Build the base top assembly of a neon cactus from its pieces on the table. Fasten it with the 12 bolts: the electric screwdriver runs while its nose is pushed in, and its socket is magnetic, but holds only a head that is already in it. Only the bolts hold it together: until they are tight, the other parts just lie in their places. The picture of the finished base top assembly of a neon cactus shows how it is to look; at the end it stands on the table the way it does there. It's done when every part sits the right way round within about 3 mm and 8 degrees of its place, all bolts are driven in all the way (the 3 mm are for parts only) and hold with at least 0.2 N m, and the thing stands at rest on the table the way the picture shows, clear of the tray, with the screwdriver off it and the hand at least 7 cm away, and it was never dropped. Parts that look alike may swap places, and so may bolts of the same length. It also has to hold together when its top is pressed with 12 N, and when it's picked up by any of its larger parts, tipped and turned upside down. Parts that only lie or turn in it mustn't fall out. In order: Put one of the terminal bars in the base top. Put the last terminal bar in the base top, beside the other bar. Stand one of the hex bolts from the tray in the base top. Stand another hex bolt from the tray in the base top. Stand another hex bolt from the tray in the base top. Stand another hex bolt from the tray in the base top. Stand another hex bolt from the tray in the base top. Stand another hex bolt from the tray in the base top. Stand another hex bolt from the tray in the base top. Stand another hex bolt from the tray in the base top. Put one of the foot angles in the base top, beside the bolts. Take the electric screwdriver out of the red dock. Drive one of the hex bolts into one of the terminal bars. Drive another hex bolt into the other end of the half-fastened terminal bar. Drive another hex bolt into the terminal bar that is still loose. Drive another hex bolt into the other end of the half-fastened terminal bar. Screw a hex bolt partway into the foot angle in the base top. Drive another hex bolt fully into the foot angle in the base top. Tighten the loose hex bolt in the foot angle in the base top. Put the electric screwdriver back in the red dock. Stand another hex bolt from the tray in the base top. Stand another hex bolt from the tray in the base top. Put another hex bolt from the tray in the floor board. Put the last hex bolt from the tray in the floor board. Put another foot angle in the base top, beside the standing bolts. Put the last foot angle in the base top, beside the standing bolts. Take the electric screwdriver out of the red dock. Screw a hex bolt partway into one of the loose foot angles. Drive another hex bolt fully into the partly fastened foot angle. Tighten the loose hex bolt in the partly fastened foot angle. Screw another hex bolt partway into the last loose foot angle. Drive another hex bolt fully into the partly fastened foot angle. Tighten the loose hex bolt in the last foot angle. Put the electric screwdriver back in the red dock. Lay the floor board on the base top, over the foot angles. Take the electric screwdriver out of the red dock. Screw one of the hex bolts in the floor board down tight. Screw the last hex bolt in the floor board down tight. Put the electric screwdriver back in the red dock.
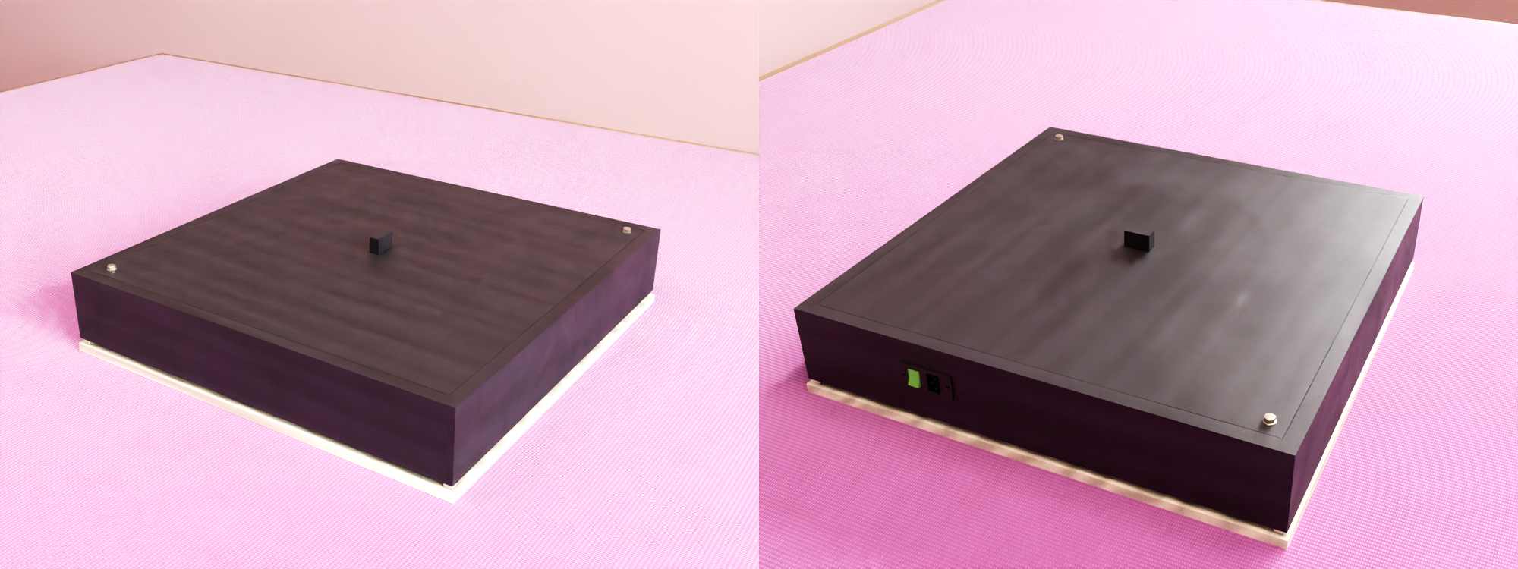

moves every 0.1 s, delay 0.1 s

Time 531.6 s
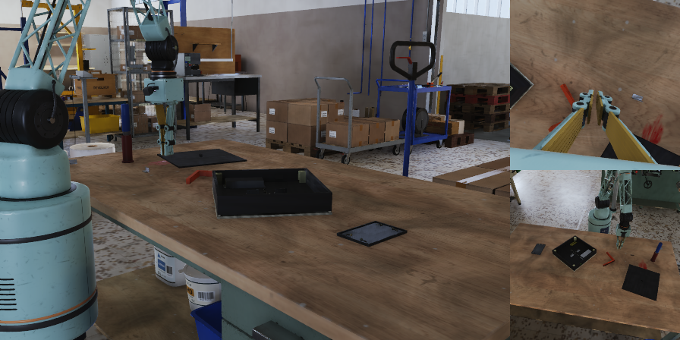C512 R419577682502600498426502568008e393394624

B500500509
hold
hold
hold
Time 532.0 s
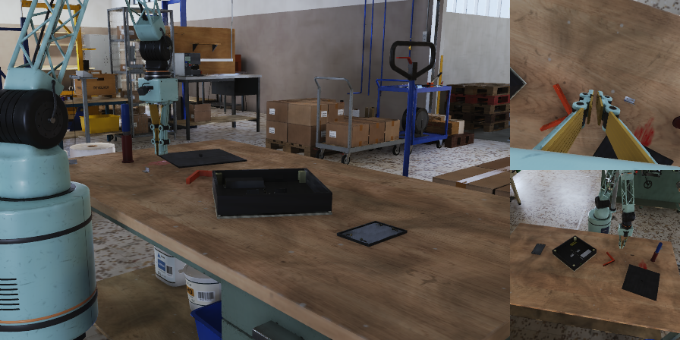C512 R417578683501600499425501566008e392394624

hold
hold
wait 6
R500500500500500500540
R499499501500501500540
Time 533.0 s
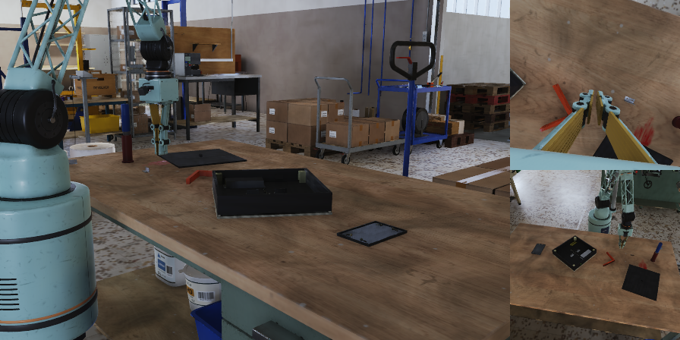C512 R417578683500600499425501566008e392394624

R498498504500503500540
R496495507500506500533
R494494509500508500500
R492491512500512500500
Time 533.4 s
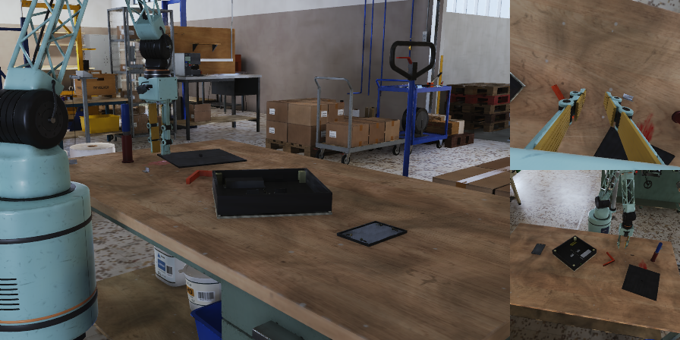C512 R415576685501600499431501572052e391394624

R490489516500515500500
R488487518500517500500
R486487519500518501500
R487487519500518501500
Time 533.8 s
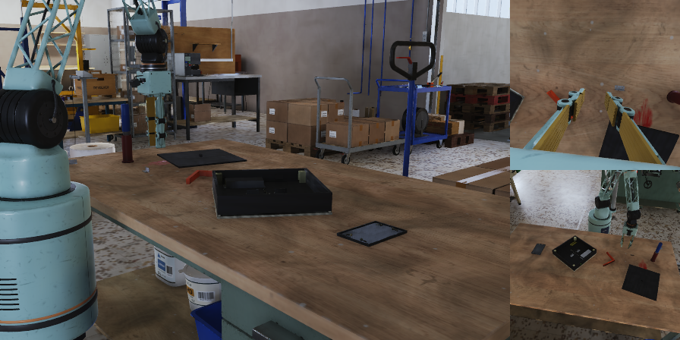C512 R410570693501600499451502587052e387393624

R488487519501518500500
R487487518501517500500
R486487519501517501500
R486487520500518501500
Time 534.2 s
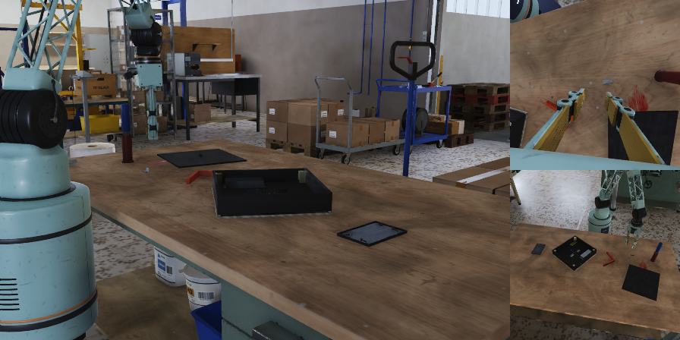C512 R405564701501600499476501597052e383393625

R487487520500518501500
R488487520501518501500
R488487520501518501500
R488487520501517500500
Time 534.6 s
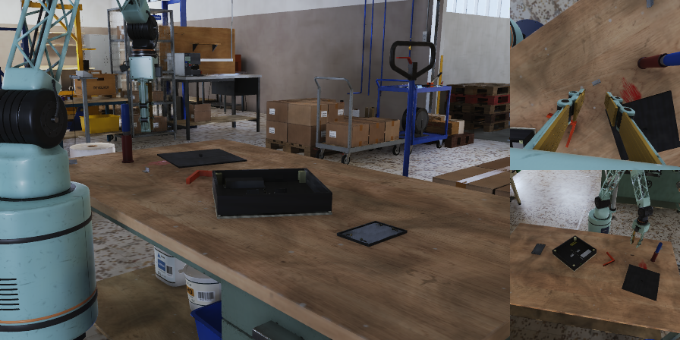C512 R399558710500600499504501600052e380393626

R487488520500517500500
R486487520500518501500
R487487520501518501500
R487486519501518500500
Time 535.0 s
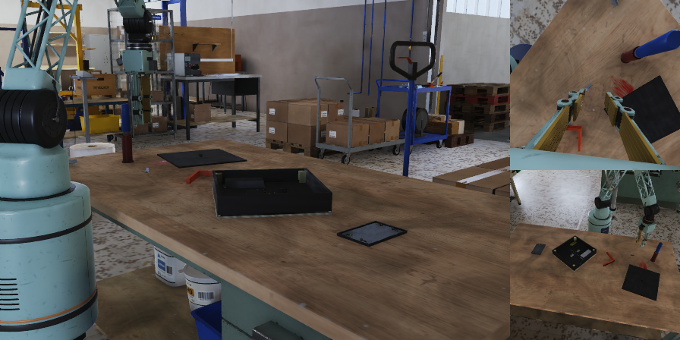C512 R394553718500600499531501595052e377394629

R487486518501517500500
R487487518500517501500
R486486519501518501500
R487487520501518500500
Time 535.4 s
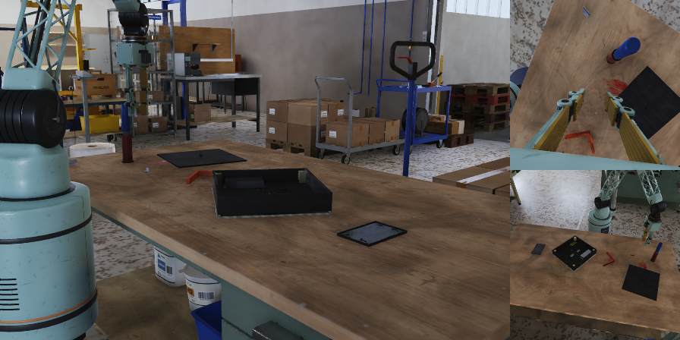C512 R388547727500600499555501583052e374395631

R487487519500518500500
R487488520500517501500
R487488520501517501500
R487487520501518500500
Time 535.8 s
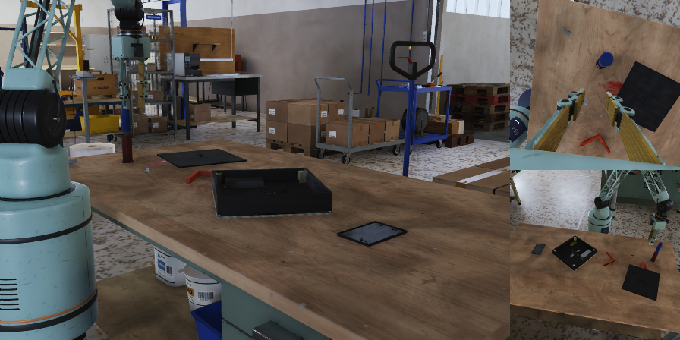C512 R383541735500600499576500565052e371397634

R486486519500518500500
R486486519500518501500
R487487520501517501500
R487489520501517500500
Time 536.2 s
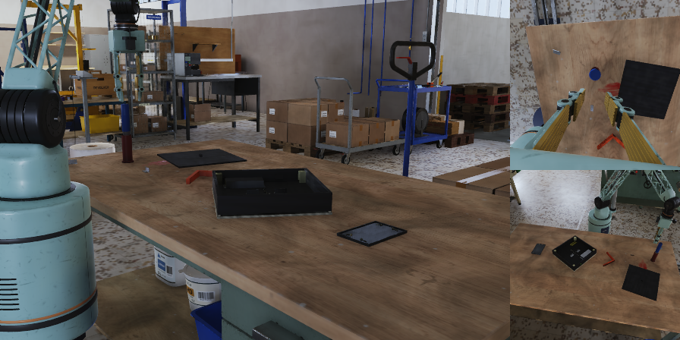C512 R377535744500600499591500542052e368399638

R487489519501518500500
R489491517501516500500
R491495516500514501500
R492502513500511501500
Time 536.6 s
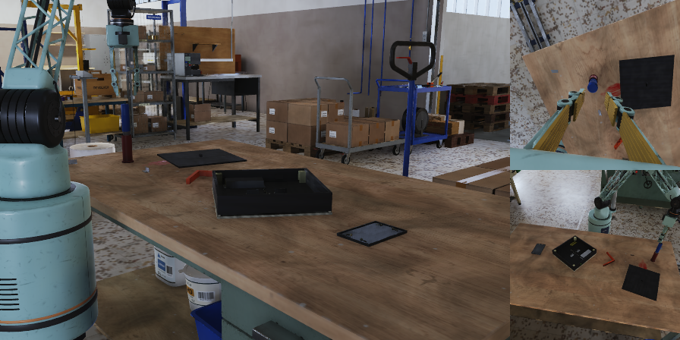C512 R372531751500600499598500519052e366402642

R495508508501507500500
R497507502
hold
hold
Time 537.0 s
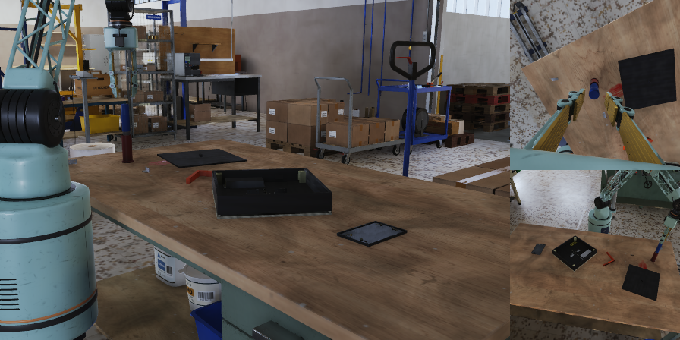C512 R370533753501600500599500512052e366403644

hold
R500500501
hold
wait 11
R500502500
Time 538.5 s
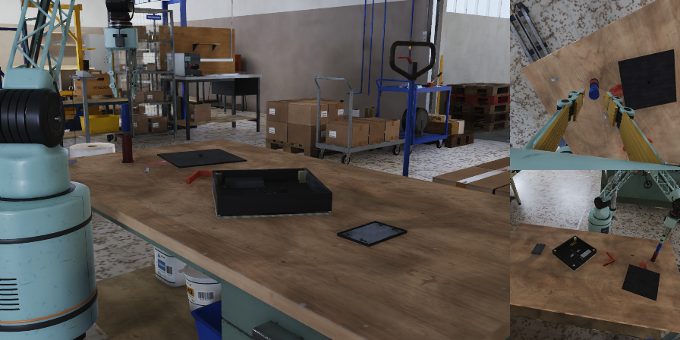C512 R370533753500600500599500513052e366403644

R499512498
R499525496
R499536497
R501542499
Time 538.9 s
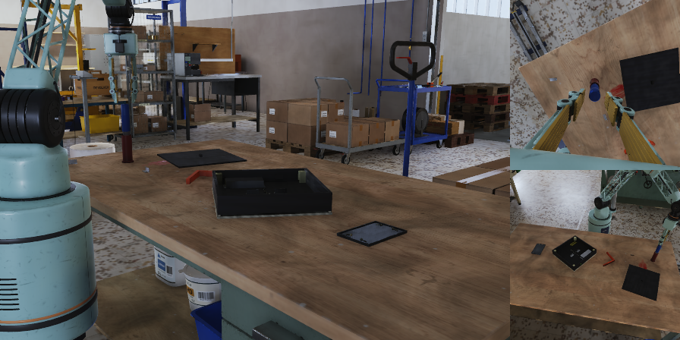C512 R370543752500600500599500513052e366405647

R500543501
R499542501
R499537501
R500531500
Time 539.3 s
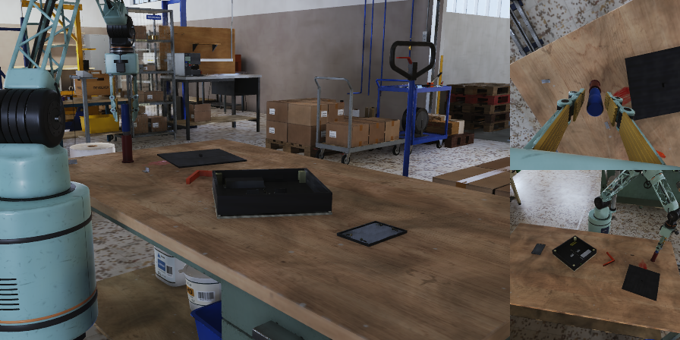C512 R370561753500600499599500513052e366411655

R500521499
R500513499
R500505499
hold
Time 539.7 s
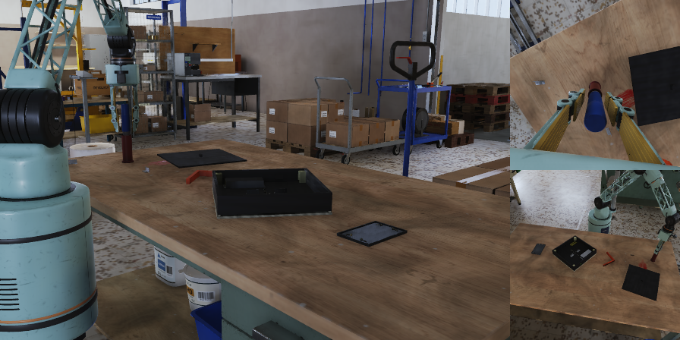C512 R370568752500600500599500513052e366413657

hold
hold
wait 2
R500500500500500500460
R500500500500500500460
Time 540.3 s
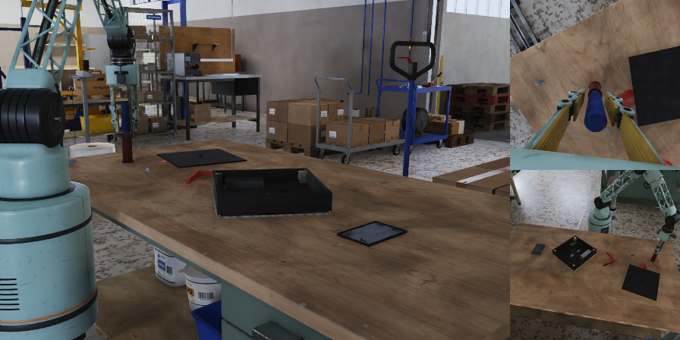C512 R370567752500600500599500513052e366413657

R500500500500500500460
R500500500500500500462
hold
hold
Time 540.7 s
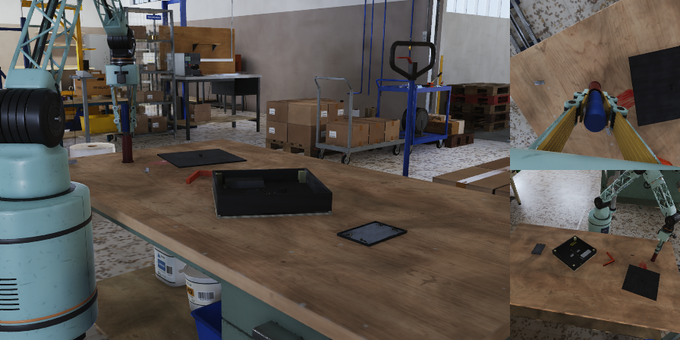C512 R370567752500600500599500513031e366413657

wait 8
R500495500
R499486500
R500472500
R501459501
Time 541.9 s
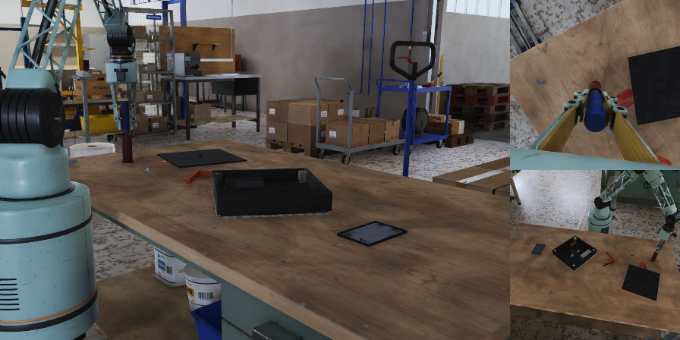C512 R370562752500600500599500513031e366411654

R502453501
R502452500
R504453498
R506456494
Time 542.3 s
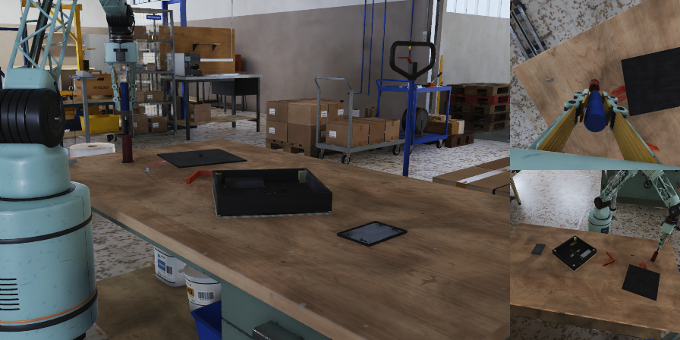C512 R371541752500600501599500513031e366404646

R514468486
R524485476
R528497472
R525500475
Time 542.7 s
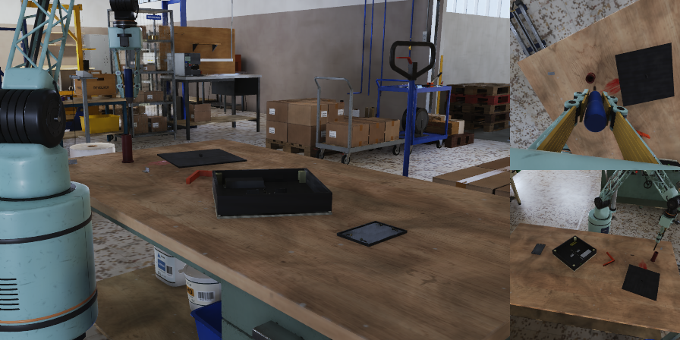C512 R380533743500600501599500513031e370398636

R518499482
R511499488498500499500
R505499493
hold
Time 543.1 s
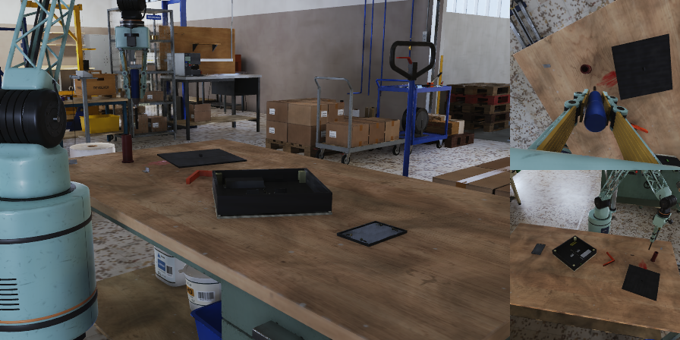C512 R385533737500600500599500513031e372396632

R500499500
hold
hold
hold
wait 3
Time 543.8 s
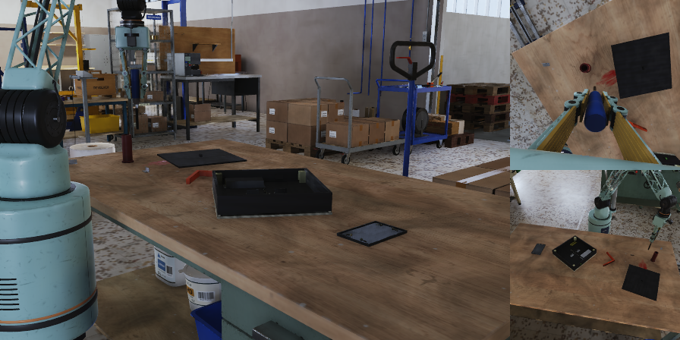C512 R385533737500600500599500513031e372396632

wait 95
R502499498
R505500494
R509500489
R514501484
R521502478
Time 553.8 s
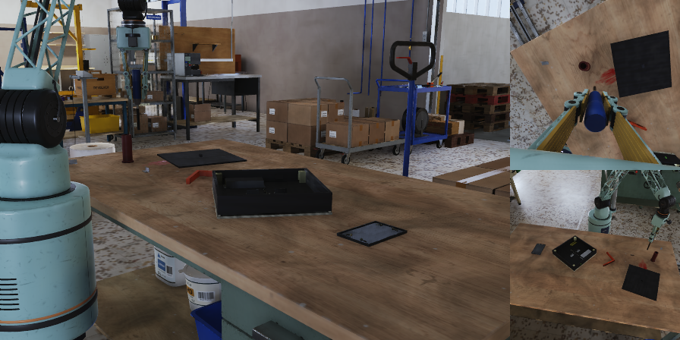C512 R388534734500600500599500513031e373394629

R529503470
R535504462
R537505460
R537505459
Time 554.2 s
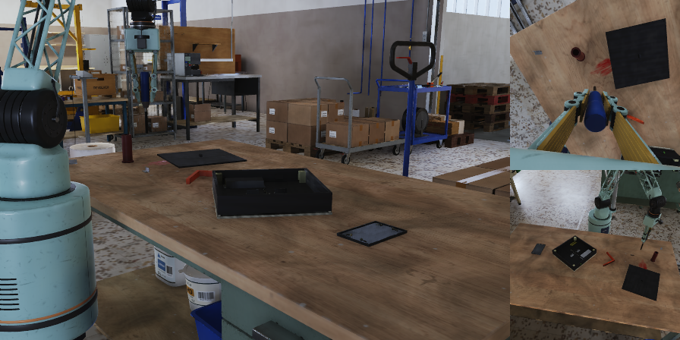C512 R401536720499600501599501513031e379390619

R536505460
R537505460
R538504461
R537503461
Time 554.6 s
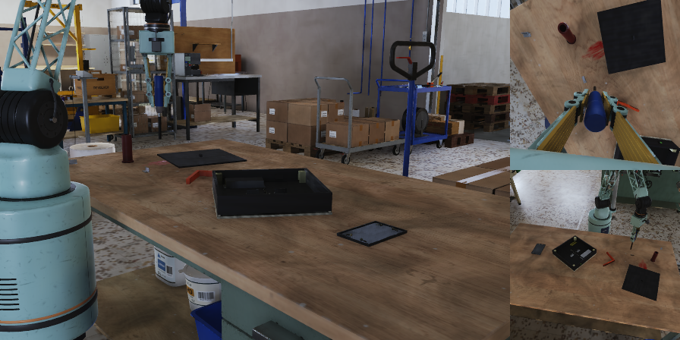C512 R417539703499600501599501513031e385386610

R536503461
R537504461
R538505461
R539506460
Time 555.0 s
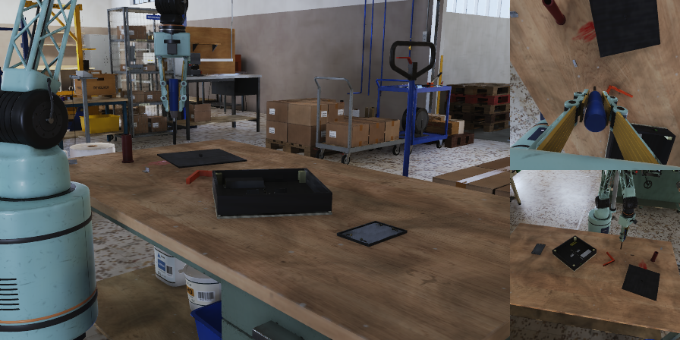C512 R433541686499600501599501513031e390384601

R538506459
R537505458
R537504458
R536504458
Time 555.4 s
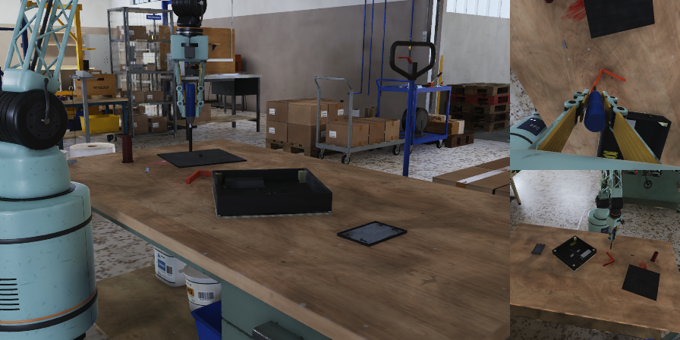C512 R449544668498600501599502513031e396383594

R535504460
R535505460
R536505460
R536506460
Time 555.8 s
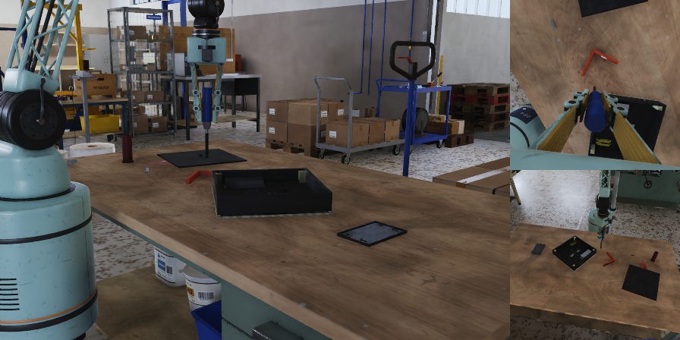C512 R464546650498600502599501513031e402383587

R536506460
R536507459
R536506459
R537505460
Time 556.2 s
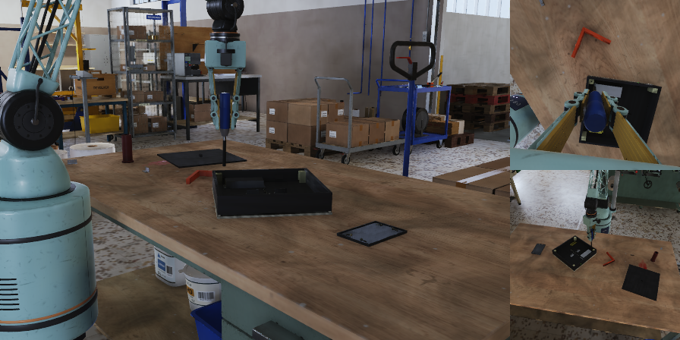C512 R479549633498600502599502513031e410384582

R538505461
R538507461
R538507460
R536506461
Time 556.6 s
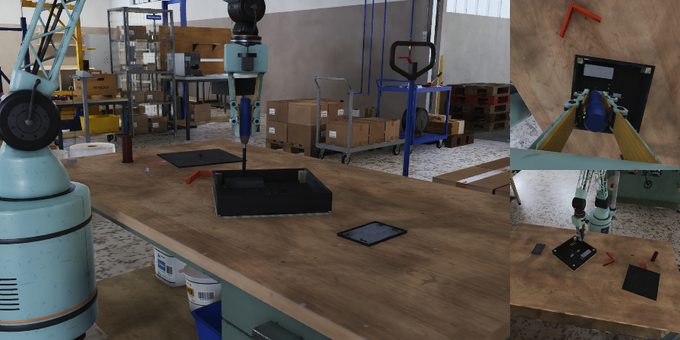C512 R495552616498600501599502513031e420387577

R533508466
R526511475
R516513486
R507511494
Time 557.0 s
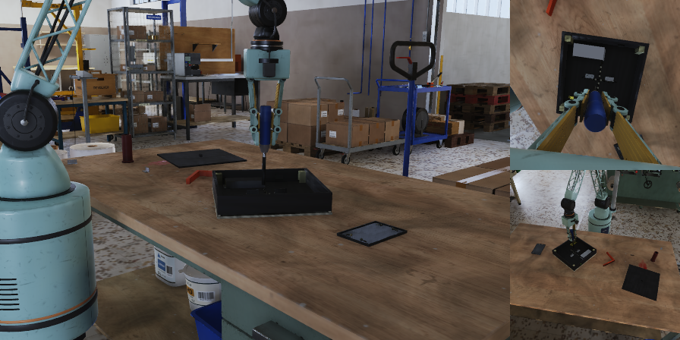C512 R508556602498600501599502513031e429390574

R502505499499500498500
hold
hold
hold
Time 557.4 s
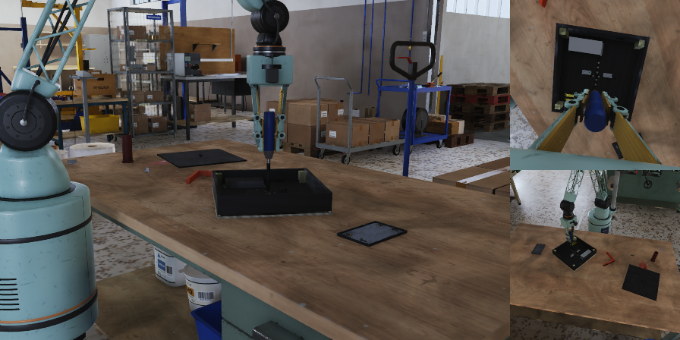C512 R509559602500600500599500513031e430390574

hold
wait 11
R501502498
R502508493
R503512491
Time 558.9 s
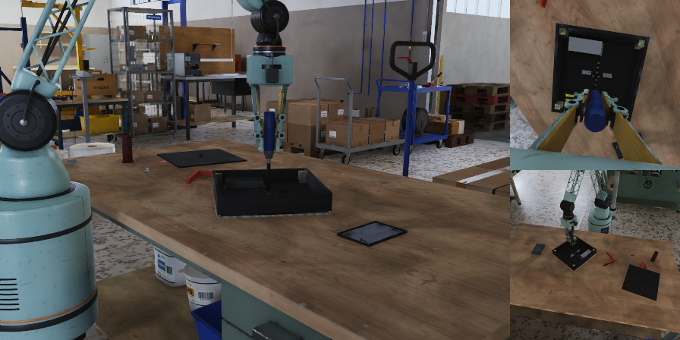C512 R509560601500600500599500513031e431391574

R502510494
R500506498
R500505500
R500505501
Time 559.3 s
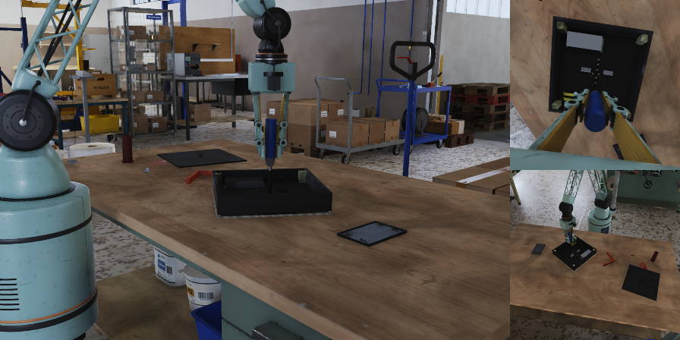C512 R510563599500600501599500513031e434392574

hold
hold
hold
hold
